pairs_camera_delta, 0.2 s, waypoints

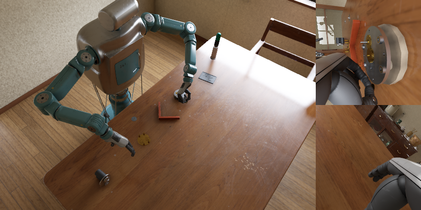R -178 221 1216, -1 61 79, 93 30 -22, 96, tips 15 -12 123, 21 106 124, 4 106 125. L 193 -15 1608, 38 90 24, 83 -44 34, 0, tips 18 -41 106, 19 -54 108, 7 -44 64. Base. Camera 2031, 1 -61 -79

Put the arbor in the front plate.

R: position x=+0 y=+0 z=+0 rotation rx=-0.2 ry=+0.2 rz=+0.3 | L: position x=-2 y=-19 z=-17 rotation rx=+3.7 ry=-0.2 rz=+2.4 thumb thumb_x=+0 thumb_y=-3 thumb_z=-1 index index_x=+1 index_y=+4 index_z=-2 middle middle_x=+0 middle_y=-1 middle_z=-1 | base forward=+0 left=-1 turn_left=+0.0
